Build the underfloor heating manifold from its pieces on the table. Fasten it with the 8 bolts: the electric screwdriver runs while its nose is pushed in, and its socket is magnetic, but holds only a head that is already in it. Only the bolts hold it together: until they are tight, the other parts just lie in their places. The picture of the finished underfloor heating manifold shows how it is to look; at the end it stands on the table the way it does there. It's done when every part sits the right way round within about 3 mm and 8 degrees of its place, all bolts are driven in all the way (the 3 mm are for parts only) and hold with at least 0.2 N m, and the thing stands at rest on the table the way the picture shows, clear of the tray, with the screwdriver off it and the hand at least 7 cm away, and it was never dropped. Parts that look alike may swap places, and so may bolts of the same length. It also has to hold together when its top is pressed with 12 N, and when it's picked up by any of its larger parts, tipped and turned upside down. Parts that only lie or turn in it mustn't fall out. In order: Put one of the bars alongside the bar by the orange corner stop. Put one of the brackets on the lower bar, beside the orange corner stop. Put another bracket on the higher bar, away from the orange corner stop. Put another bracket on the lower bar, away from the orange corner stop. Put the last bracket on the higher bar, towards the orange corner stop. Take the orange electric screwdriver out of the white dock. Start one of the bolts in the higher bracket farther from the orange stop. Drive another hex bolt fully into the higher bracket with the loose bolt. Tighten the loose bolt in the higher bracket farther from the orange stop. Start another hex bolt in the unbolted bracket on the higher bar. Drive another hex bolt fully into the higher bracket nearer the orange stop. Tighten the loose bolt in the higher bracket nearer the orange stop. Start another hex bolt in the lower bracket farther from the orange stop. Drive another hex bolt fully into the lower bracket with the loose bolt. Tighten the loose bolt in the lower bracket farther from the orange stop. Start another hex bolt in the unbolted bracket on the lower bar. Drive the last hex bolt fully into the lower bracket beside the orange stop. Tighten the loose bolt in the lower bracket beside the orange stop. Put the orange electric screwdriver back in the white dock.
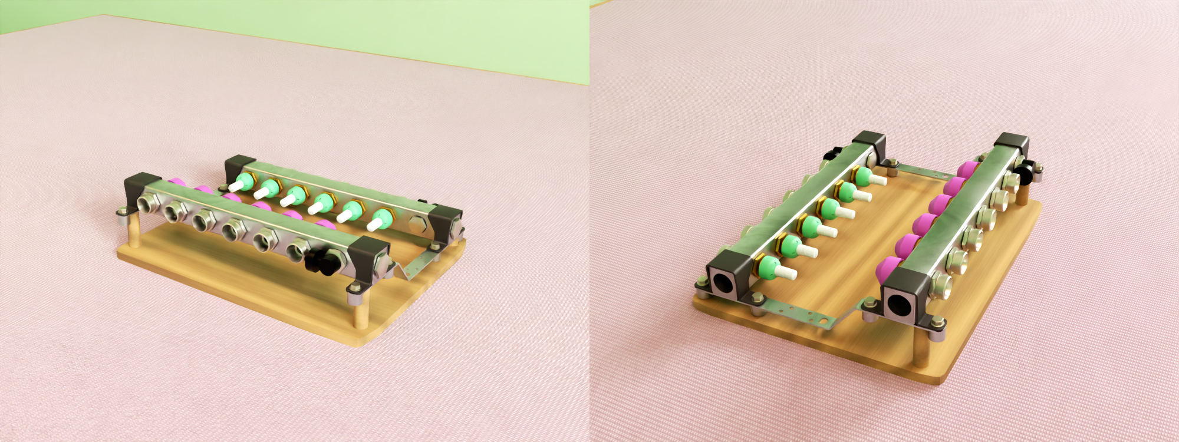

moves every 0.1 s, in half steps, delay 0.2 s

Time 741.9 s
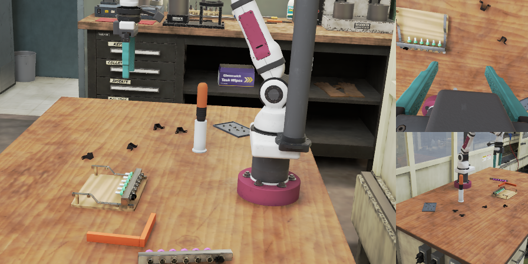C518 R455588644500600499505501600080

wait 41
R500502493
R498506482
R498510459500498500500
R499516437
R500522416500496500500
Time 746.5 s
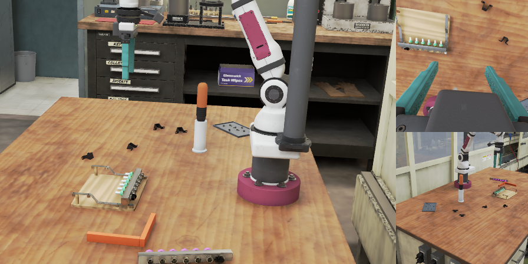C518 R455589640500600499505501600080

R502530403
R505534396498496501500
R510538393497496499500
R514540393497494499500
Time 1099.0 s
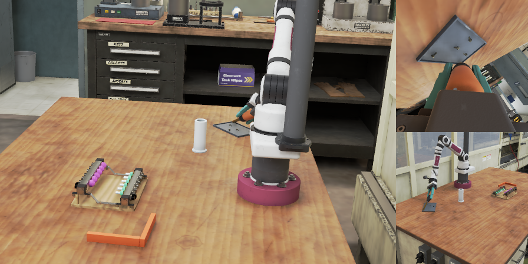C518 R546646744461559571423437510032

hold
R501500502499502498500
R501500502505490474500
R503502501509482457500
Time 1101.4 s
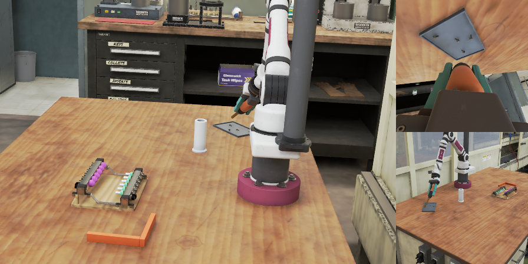C518 R544639742476572565403477490032

hold
hold
hold
hold
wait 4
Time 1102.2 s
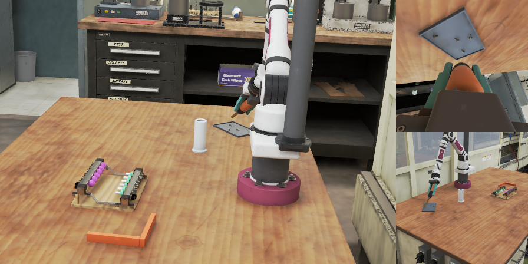C518 R544639742476572566403477490032

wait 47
R497498499500498500500
R491494494499494498500
R480488486498486497500
R465480477496476493500
R449474470494468490500
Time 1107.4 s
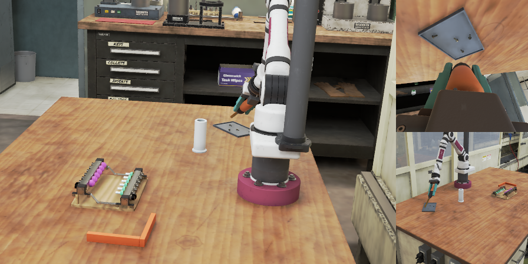C518 R543638741475572564403477488032

R439466465494460487500
R432466462493456485500
R429468457493454485500
R427470453495454484500
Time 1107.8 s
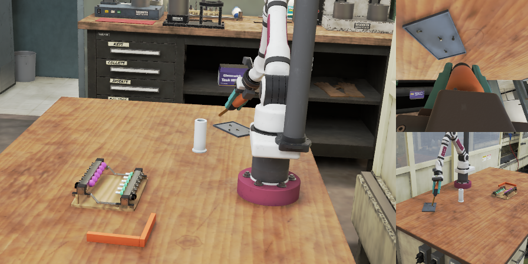C518 R532632735467577555407484466032

R426468449497452483500
R424468445496450482500
R420468441496448482500
R416468436496446482500
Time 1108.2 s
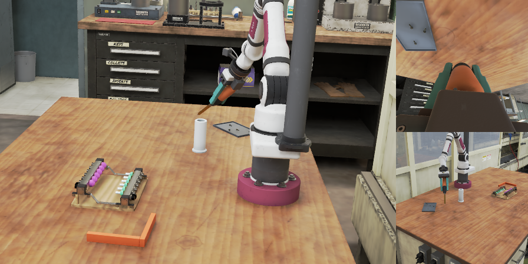C518 R517626725461583540422493438032

R414470433498446482500
R416474432498448482500
R414476428500448484500
R415478426500448484500
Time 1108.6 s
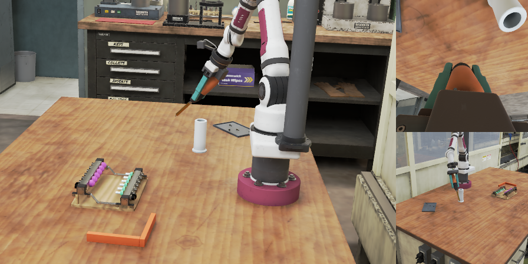C518 R500620712461589524449501414032

R417478426501450483500
R423480428502450485500
R424482425502452485500
R424484422505452485500
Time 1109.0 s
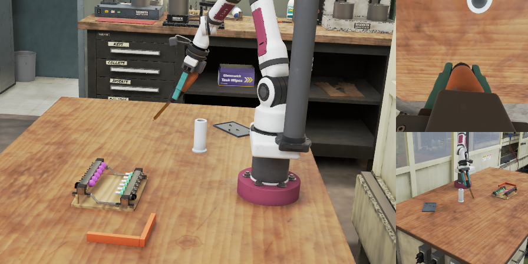C518 R484616697467594511483506402032

R425484419505454485500
R427482416503454486500
R432484412503454486500
R437488412506454487500
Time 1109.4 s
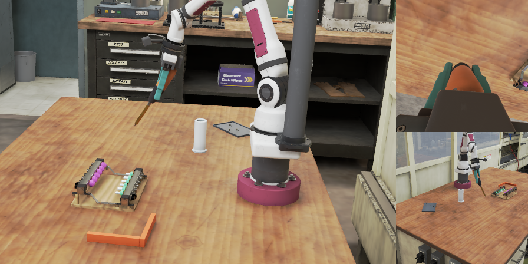C518 R468613681476597505517510402032

R438490411507456489500
R440490410507456489500
R441490407506456487500
R443492403507456489500
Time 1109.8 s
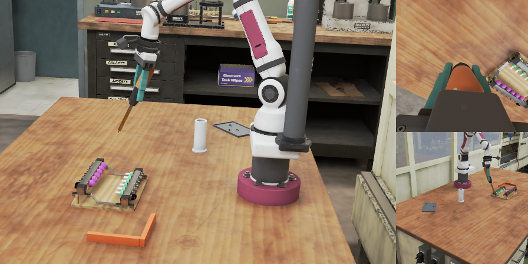C518 R456610663484599504547511413032

R446496404507458489500
R450496404508458490500
R455498403508458490500
R458500401508458490500
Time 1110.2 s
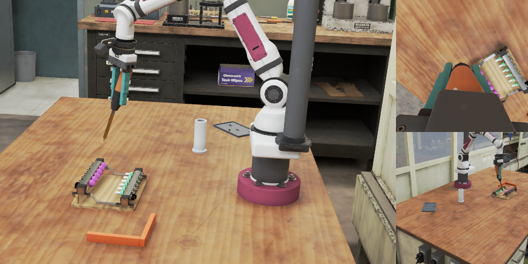C518 R445609644493599507572510432032

R462502399510458489500
R465504397511458491500
R469504395509458492500
R471506396509458492500
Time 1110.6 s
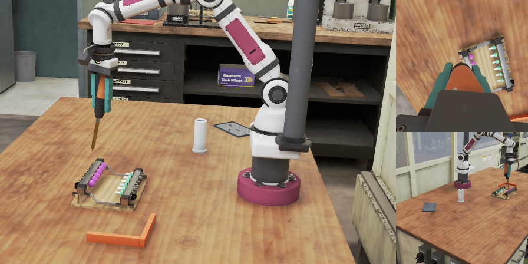C518 R436609624497599513590508457032

R474508396512458493500
R478510396512458493500
R482514398510460494500
R486518405509464495500
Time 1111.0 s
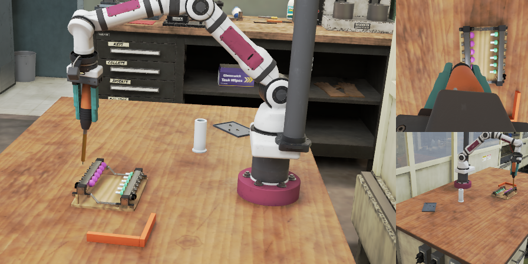C518 R431611603498598521599505485032

R491520424507470496500
R494522445505478497500
R496518470503488498500
R496512486
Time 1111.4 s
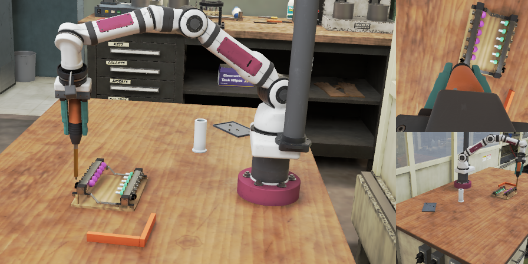C518 R428614586497596527600501509032

R498506497500498500500
hold
hold
hold
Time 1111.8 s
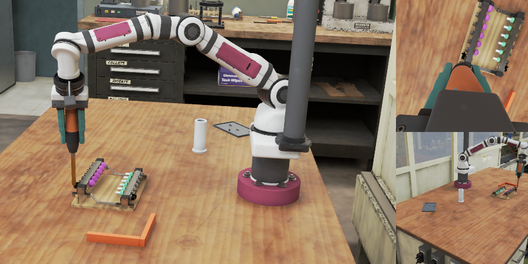C518 R428617583496596528599500512032

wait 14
R500500500
R502502499
R502506499
R499510498
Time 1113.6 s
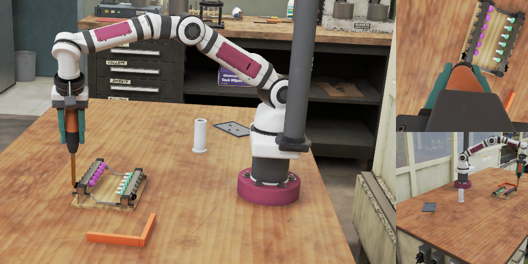C518 R428617583496596528599500512032

R499512498
R500510500
R500508500
R500504500
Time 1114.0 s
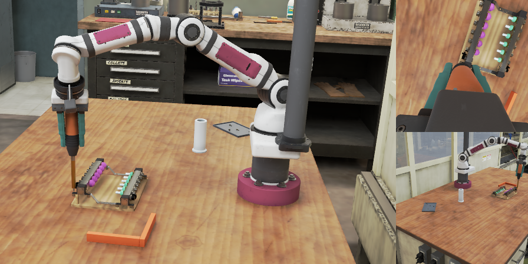C518 R428620583496596528599500512032

R500502500
hold
hold
hold
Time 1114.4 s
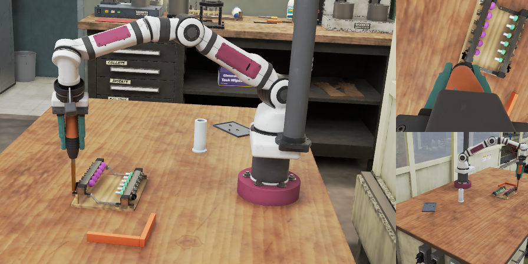C518 R428621583496596528599500512032

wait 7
R500500500
R499500498
R499500498
R502500499
R504498502
R501498502
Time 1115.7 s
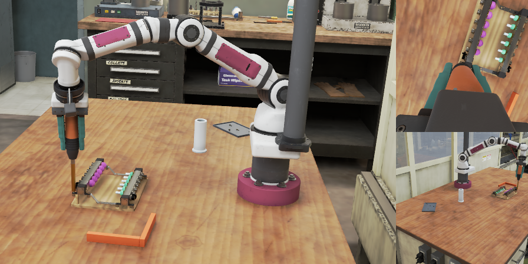C518 R428621583496596528599500512032

R497498502
R499498498
R503498498
R503498501
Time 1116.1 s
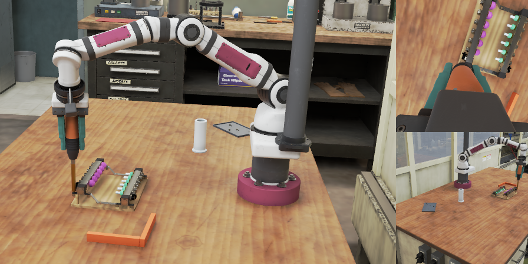C518 R428621583496596528599500512032

R499498503
R499498498
R500500496
R502500499
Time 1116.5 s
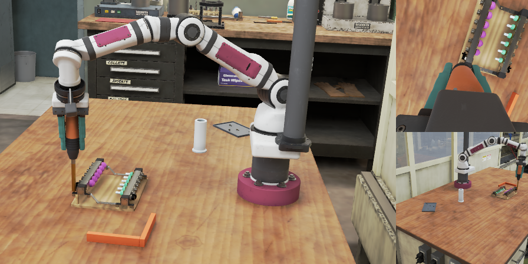C518 R428621583496596528599500512032

R503502505
R499502503
R496500498
R501502497
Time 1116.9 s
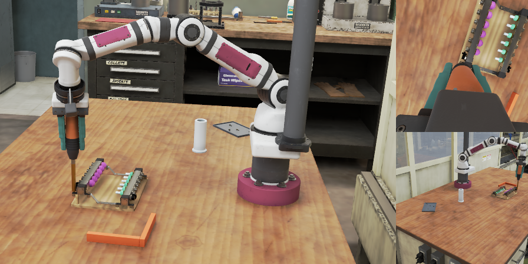C518 R428621583496596528599501512032

R504502500
R501500502
R498500501
R501500497
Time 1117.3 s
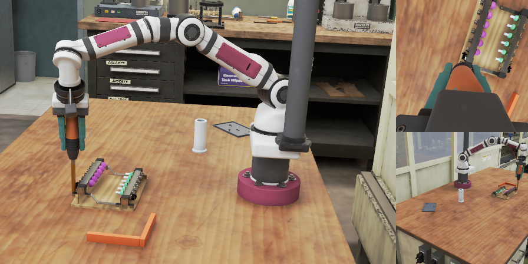C518 R428621583495596528599501512032

hold
R501500502
hold
R500500500
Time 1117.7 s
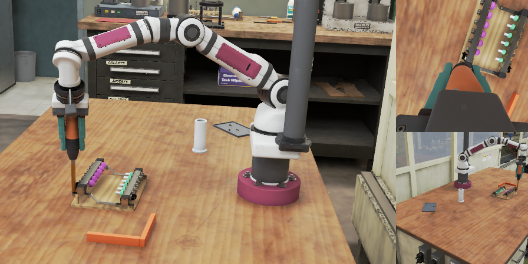C518 R428621582496596529599501512032

R500502496
R501502497
R501502502
hold
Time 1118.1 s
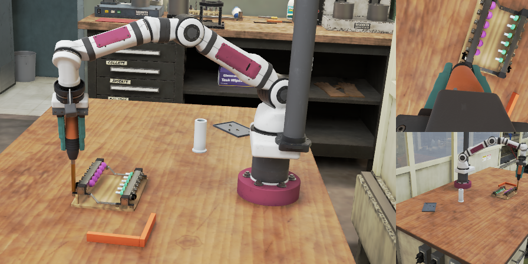C518 R428621582496596529599500512032

hold
hold
hold
hold
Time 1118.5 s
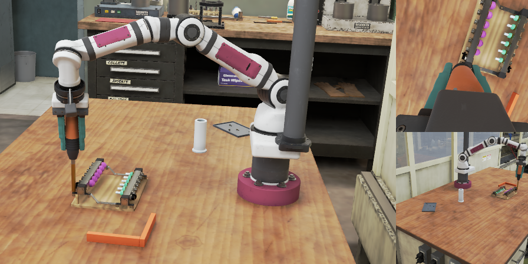C518 R428621583496596528599501512032

hold
hold
hold
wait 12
R500506500
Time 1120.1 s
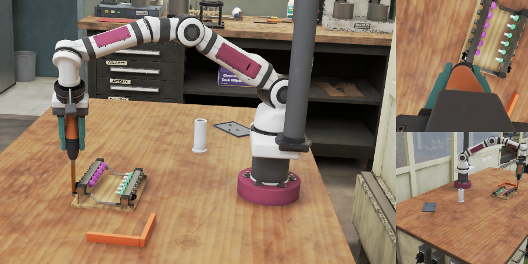C518 R428621583496596528599501512032

hold
R500508500
hold
hold
R500506500
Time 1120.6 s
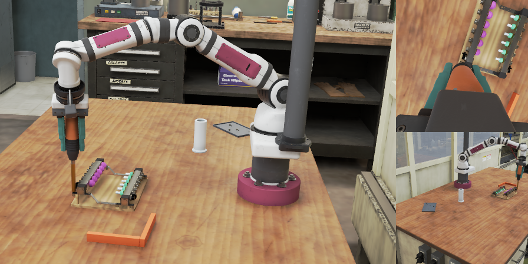C518 R428622583496596528599500512032

hold
hold
hold
R500506500
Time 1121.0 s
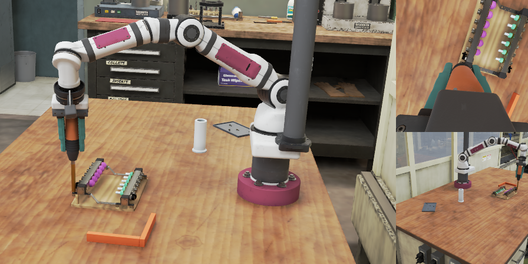C518 R428622583496596528599500512032

hold
R500506500
R500506500
hold
